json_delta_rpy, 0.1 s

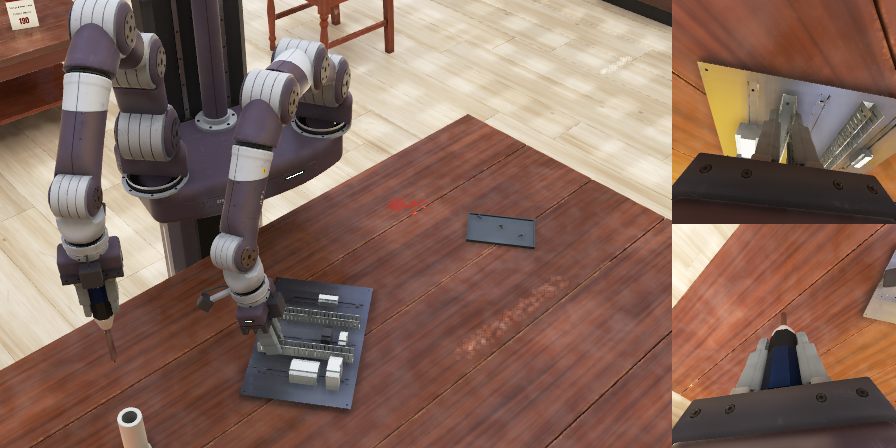R 333 -401 217, 0 0 -100, 32 95 0, 33. L 413 -129 40, 18 20 -96, -75 66 0, 15. Base. Camera 1382 -608 1218, -65 41 -64, 53 85 1

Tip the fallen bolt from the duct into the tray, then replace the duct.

{"right": {"grip": 0.00}, "left": {"position": {"x": 0.0, "y": -0.4, "z": -3.3}, "grip": 0.09}}
